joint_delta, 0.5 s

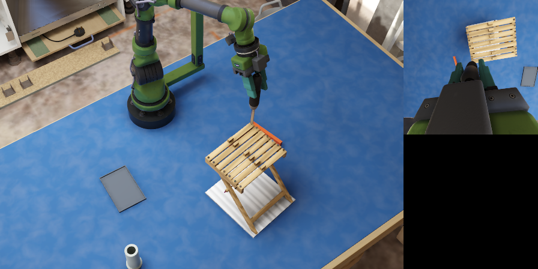R joints 11 -4 35 88 -30 87 -9, 369 148 377, 38 4 -92, 15 -99 2, 34. Camera 1139 -574 1605, -48 33 -81, 57 82 0

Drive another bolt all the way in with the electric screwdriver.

R501500498507504492501467
